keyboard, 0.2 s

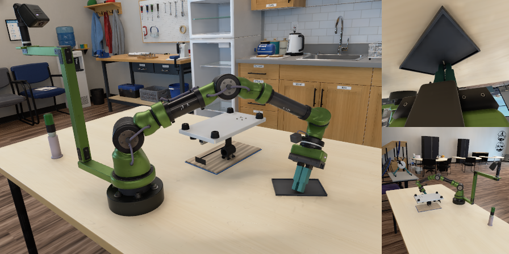R 297 477 790, -37 85 -38, 72 0 -69, 6. Camera 1258, -2 32 95, 100 6 0

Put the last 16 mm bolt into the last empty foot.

> d1 x3
